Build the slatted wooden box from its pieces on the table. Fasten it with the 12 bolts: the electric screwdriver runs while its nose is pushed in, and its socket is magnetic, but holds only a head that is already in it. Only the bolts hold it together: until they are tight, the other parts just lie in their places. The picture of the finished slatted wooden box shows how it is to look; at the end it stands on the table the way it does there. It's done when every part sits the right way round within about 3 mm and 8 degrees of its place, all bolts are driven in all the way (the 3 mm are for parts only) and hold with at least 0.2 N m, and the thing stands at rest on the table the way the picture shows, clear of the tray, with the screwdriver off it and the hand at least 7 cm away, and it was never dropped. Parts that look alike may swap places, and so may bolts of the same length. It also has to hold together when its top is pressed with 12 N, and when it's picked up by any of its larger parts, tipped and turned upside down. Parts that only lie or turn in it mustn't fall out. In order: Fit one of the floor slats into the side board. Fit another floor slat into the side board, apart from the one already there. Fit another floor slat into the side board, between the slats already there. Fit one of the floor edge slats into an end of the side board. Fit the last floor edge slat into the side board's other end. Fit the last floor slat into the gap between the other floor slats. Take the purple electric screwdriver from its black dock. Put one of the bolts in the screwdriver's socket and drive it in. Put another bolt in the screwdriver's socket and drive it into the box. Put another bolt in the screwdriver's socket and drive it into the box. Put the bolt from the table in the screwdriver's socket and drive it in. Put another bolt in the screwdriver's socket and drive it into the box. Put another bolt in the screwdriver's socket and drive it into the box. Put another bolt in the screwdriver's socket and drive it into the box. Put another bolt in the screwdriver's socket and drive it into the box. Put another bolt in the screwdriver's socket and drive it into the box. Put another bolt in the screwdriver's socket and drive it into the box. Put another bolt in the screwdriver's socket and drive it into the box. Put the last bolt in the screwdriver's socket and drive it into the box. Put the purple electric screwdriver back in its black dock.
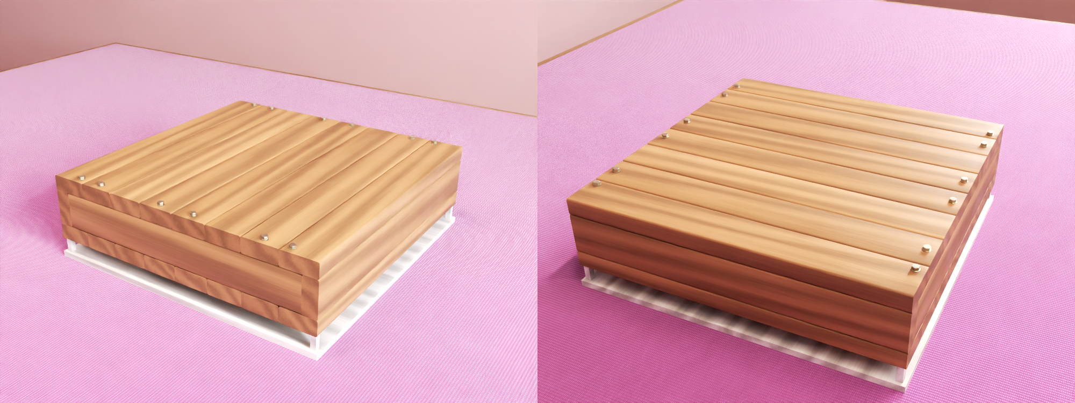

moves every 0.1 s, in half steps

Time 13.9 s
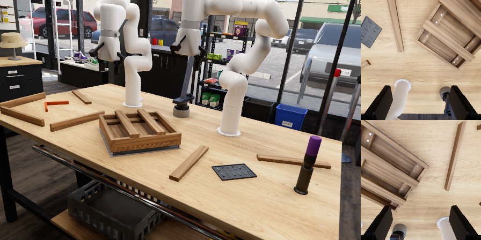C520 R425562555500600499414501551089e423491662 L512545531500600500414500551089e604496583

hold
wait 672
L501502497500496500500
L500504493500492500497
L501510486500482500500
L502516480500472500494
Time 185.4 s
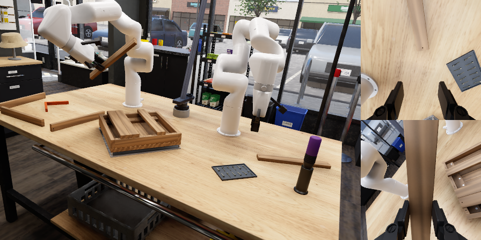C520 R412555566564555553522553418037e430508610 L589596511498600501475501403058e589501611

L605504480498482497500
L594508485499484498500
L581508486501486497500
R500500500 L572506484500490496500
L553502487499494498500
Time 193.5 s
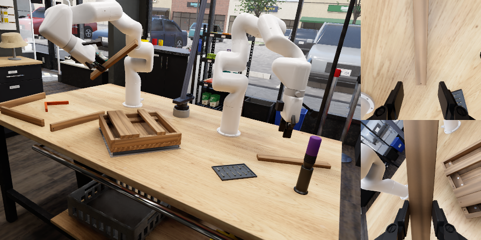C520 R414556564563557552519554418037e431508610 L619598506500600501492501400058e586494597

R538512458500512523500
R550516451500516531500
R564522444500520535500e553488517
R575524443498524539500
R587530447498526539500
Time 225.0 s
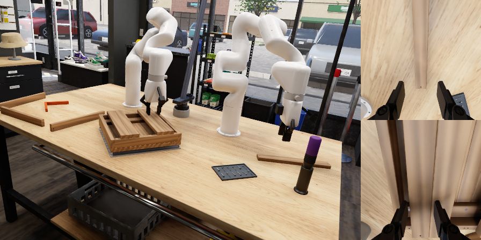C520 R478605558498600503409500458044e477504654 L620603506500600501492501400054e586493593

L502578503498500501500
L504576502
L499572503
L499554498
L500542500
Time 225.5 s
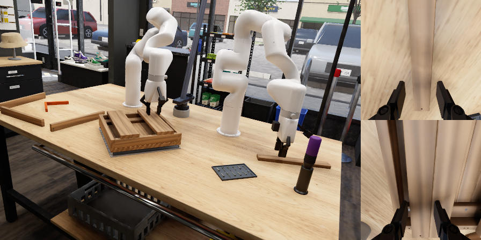C520 R478605558498600503409500458044e477504654 L620620506499600501492501400052e586491575

L502530499
L501518497
hold
hold
L500500500
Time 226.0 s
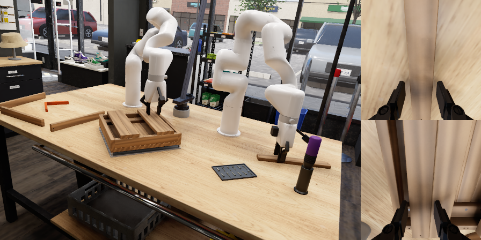C520 R478605558498600503409500458044e477504654 L620626506500600500492500400052e585491568

hold
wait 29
L500500500500500500493
L499502498
hold
hold
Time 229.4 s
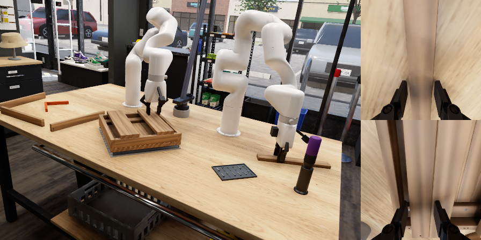C520 R478605558498600503409500458044e477504654 L620626506500600500492500400045e585491568

hold
L500500500500500500460
L500500500500500500460
L500500500500500500460
hold
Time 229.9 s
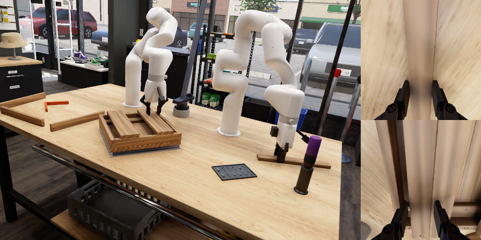C520 R478605558498600503409500458044e477504654 L620626506500600500492500400037e585491568

hold
hold
hold
hold
hold
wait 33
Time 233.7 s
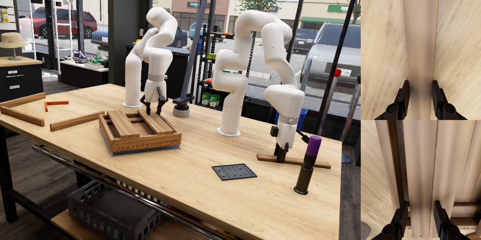C520 R478605558498600503409500458044e477504654 L620626506500600500492500400037e585491568

hold
hold
hold
hold
hold
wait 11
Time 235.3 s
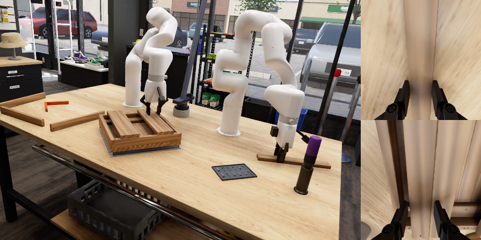C520 R478605558498600503409500458044e477504654 L620626506500600500492500400037e585491568

hold
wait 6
R500498500 L500496500
R503492501 L500492500
R502482499499498498504 L501482497
R500470496499496498500 L501470497
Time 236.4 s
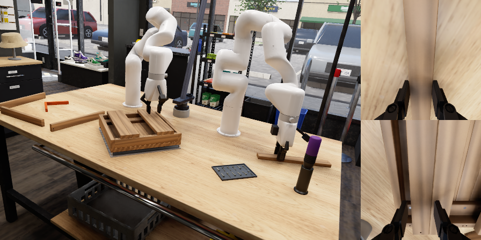C520 R478603558499600503410500457044e476503654 L620623505500600500492500400037e585491570

R493462488500492500506 L499454498503498501500
R486452478500486500500 L496440500505494501500
R473452467502478499504 L490426495510488501500
R463452455502468499500 L484416493515482502500
R451464450502460499503 L472416489524476504500
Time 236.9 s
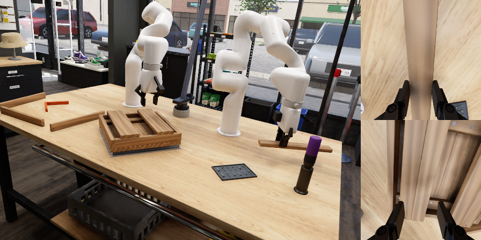C520 R472591549499600503420501440057e472500651 L617606505498600507502507400037e587492586

R440472448499452498500 L458422486529468506500
R423482451499450498500 L445422479533464504500
R417490457499448498500 L434418477536462501500
R410498468501448497500 L428418474538462500500
R404500474498448497500 L421422471539462499500
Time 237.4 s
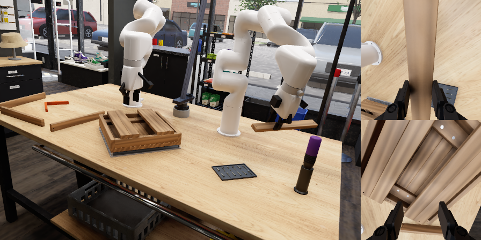C520 R450588538499600503455502411058e463498640 L603585499490594533534534413037e584491578

R401502480499446498500 L420428469541462498500
R398504487499446498500 L417430468544462495500
R399504491499448498500 L419434470542464493500
R396506495499448498500 L417434471543466490500
R397510500499448498500 L419434470542468488500
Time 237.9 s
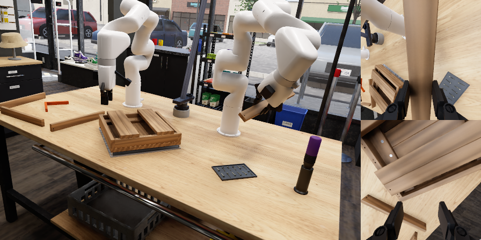C520 R426589535499600502498502400058e453497633 L584569492482580557560555442037e578492556

R398512506499448498500 L422440468542472488500
R401514514497448499500 L431448472538476489500
R401514523497446499500e473498493 L440458478533480489500
R410510529499448498500 L458468486524484493500
R409510535500446500500 L469478488516488495500
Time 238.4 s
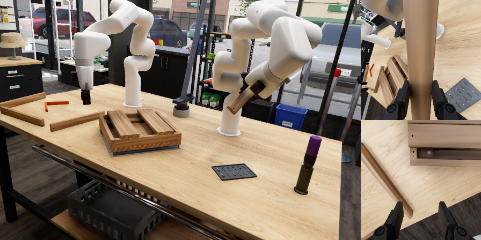C520 R401592539500600501544501410058e446497630 L568556486477564573576559472037e572500538

R406508541498450501500 L484488493511494498500
R419510544497452499500
R430510543500456500500
R445506536500464500500
R467504527500472500500
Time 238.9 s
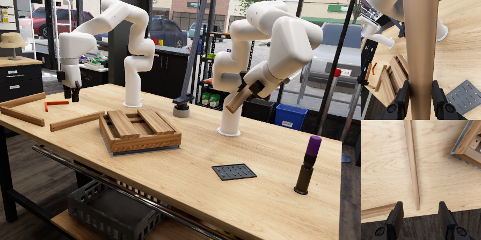C520 R380595551500600500578500438058e438495632 L566554485475561575577560477037e571501536

R476502522498484501500
R489502513500490500500
hold
hold
hold
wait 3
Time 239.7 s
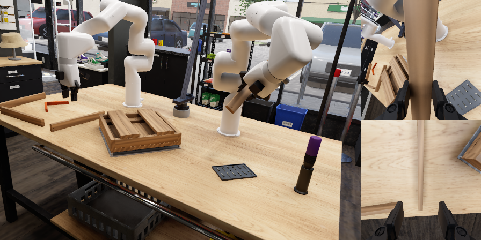C520 R378595553500600500582500443058e436494634 L566554485475561575577560477037e571501536

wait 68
L497500499
L492502502498502501500
L486504508496504505500
L475506517489510509500
L462508523485514514500
